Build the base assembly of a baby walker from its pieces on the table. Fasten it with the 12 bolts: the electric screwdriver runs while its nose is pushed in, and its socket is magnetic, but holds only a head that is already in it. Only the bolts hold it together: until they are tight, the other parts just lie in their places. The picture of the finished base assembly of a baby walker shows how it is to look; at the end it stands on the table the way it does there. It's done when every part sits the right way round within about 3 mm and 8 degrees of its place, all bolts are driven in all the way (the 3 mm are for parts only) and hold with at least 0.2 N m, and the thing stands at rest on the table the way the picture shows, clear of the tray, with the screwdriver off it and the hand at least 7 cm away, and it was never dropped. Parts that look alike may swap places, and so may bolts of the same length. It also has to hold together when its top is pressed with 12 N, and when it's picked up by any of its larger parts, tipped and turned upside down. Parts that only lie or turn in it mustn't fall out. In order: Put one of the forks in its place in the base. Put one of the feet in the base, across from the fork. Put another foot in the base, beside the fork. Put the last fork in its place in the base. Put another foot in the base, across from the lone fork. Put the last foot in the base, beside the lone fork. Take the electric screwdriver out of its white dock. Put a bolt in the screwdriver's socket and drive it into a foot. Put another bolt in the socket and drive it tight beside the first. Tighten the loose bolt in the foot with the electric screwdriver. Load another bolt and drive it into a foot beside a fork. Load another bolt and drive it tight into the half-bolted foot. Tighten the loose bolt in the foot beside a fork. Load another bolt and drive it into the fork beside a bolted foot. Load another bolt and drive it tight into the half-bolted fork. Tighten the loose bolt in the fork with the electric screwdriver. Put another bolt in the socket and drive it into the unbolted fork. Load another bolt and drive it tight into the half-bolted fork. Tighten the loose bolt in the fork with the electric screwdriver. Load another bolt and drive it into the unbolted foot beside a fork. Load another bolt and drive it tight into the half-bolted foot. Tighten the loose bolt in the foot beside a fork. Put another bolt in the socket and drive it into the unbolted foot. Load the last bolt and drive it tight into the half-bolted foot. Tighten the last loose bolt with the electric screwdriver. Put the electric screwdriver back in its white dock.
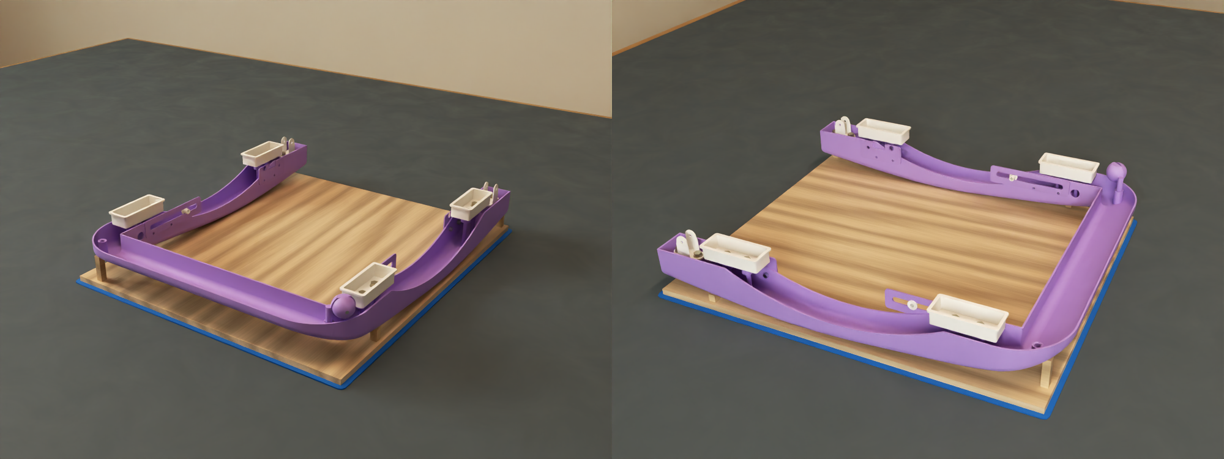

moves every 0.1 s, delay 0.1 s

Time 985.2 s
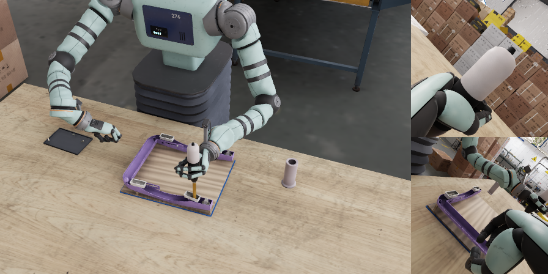C540 R423756551517598514598485486003t515528590i515550591m505537562e374719616 L483735496408498460461497592000t513468602i517463603m503464601e556746593

R481507521502481500500 L500498500
R481506521502481500500 L500498501500500501500
R482506522501481500500 L499498501
R482506522501482500500 L499497501500500500500
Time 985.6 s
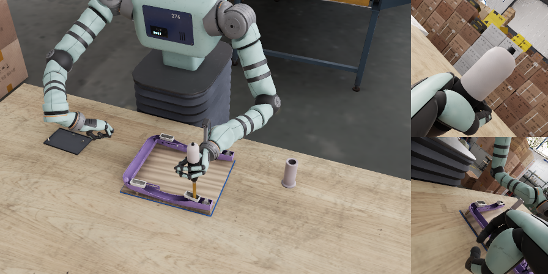C540 R414760560513597519598484514003t515528590i515550591m505537562e372718617 L483735496408498460461497592000t513468602i517463603m503464601e556746593

R482507523501482500500
R481508523501481500500
R481509522501481500500 L501499501
R482509521501481500500
